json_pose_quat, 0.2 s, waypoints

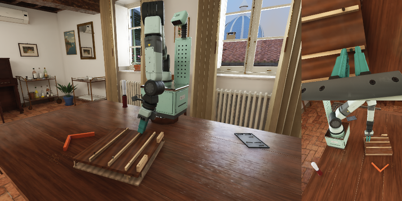R 341 70 70, 7 -29 -95, -97 -24 0, 17. Camera 928 534 406, -80 -55 -24, -57 82 -1
{"arm": {"position": [0.341, 0.070, 0.070], "rotation": [0.096, 0.778, -0.610, 0.120], "gripper": 0.017}}

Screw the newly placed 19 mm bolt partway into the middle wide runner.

{"arm": {"position": [0.342, 0.066, 0.071], "rotation": [0.047, 0.785, -0.615, 0.058]}}
